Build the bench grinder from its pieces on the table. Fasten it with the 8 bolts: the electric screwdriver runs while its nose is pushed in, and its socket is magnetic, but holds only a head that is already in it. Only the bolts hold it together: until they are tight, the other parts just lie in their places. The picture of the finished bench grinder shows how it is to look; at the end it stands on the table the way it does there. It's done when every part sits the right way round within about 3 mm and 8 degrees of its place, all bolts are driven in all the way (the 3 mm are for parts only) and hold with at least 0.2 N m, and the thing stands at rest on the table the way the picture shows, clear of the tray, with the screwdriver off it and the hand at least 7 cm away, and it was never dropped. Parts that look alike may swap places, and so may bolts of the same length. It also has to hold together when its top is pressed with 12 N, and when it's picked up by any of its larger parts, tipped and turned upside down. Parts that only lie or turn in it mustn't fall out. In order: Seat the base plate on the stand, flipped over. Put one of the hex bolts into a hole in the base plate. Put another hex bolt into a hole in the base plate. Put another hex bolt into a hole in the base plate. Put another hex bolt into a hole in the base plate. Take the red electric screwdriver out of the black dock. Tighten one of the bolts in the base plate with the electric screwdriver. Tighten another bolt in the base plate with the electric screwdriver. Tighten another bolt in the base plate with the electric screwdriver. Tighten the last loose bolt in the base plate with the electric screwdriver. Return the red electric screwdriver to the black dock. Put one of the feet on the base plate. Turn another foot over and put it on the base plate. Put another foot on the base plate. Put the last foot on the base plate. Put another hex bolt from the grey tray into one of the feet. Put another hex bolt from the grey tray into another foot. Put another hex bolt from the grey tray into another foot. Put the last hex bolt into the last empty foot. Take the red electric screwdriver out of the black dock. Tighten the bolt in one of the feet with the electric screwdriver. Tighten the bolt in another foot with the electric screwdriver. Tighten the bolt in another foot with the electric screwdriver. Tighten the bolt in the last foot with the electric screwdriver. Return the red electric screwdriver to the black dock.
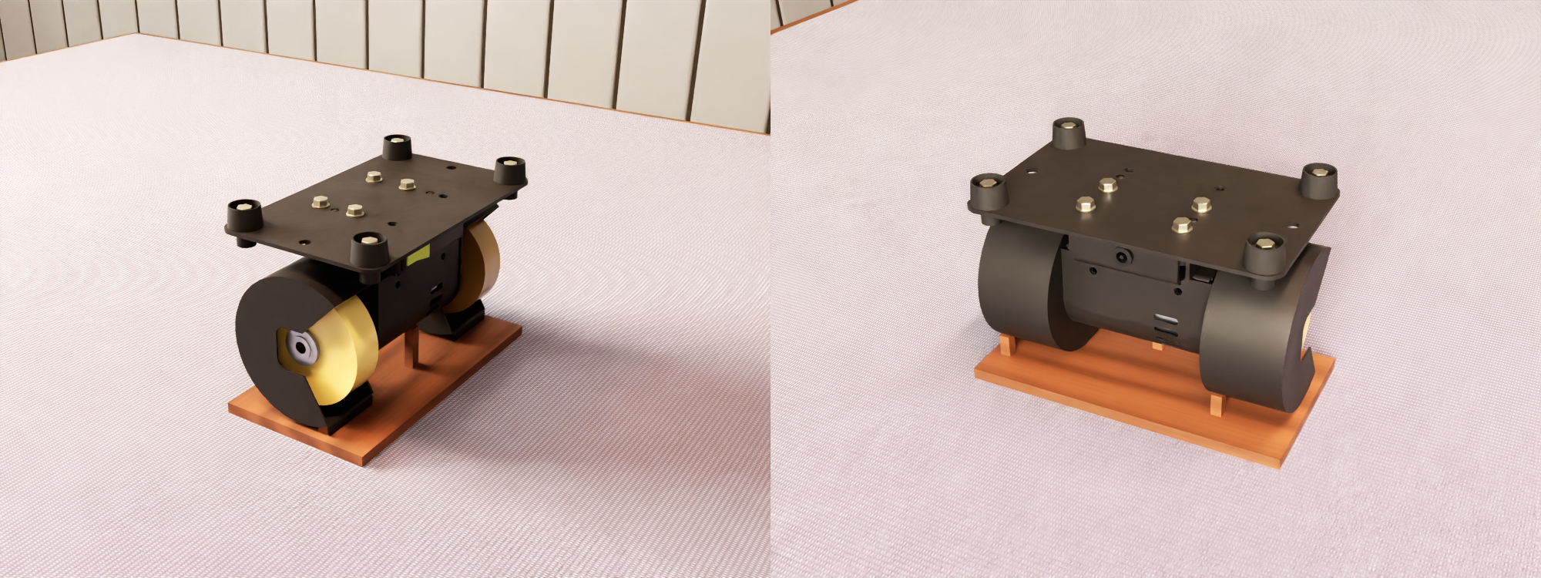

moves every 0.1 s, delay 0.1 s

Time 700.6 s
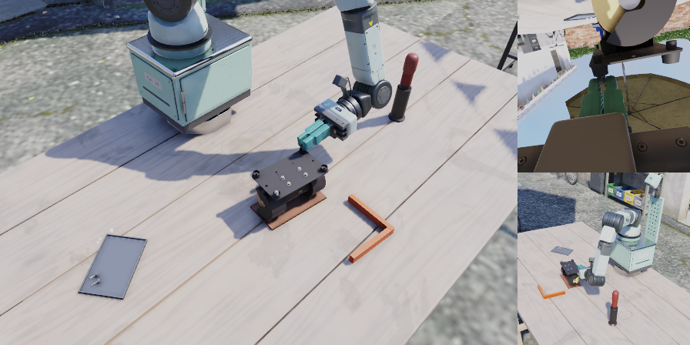C545 R522670443423518438563500422007e535585491

R499501500
hold
R499502499
hold
R501501500
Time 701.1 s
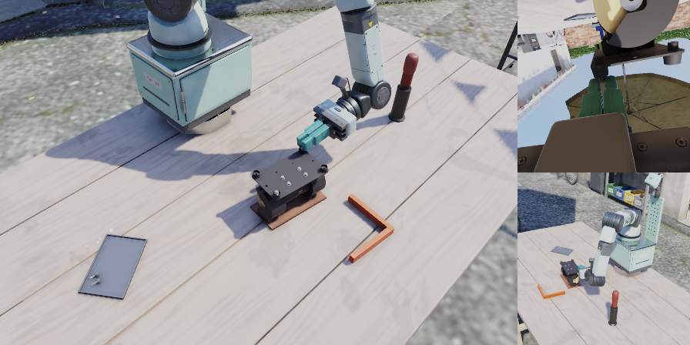C545 R521670443423518438563500422007e535585491

R501501500
hold
hold
hold
Re504502517
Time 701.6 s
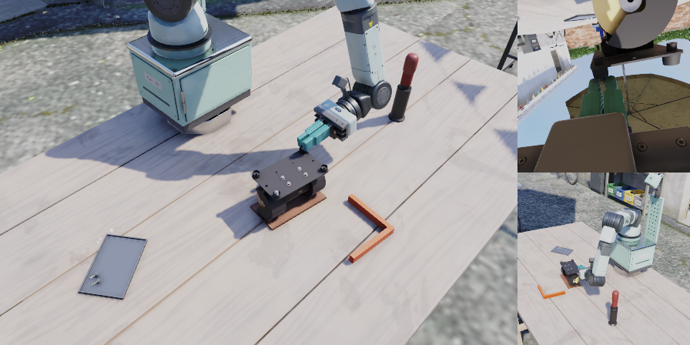C545 R522670443423519438563500422007e535585491

hold
hold
R500500500500500500514
R500500500500500500506
hold
